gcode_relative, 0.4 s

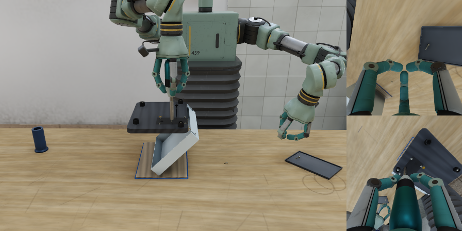R 618 -126 278, 2 0 -100, -99 -13 -2, 23, tips 0 -17 146, 19 12 146, -16 9 146. L 513 247 80, -23 -25 -94, 28 91 -31, 9, tips 0 13 133, 11 -6 133, -11 -6 132. Base. Camera 1416 -90 515, -93 -4 -37, -4 100 -1

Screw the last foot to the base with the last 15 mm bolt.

T1 G91 G1 X0.0 Y0.0 Z0.0 A0.0 B0.0 C0.0 S8.0
T2 G91 G1 X6.0 Y16.4 Z-13.4 A5.5 B-8.1 C-12.7 S11.3
T2 M100 (thumb) 0.0 1.3 0.1
T2 M100 (index) 1.2 -0.9 0.0
T2 M100 (middle) -0.9 -0.9 0.1
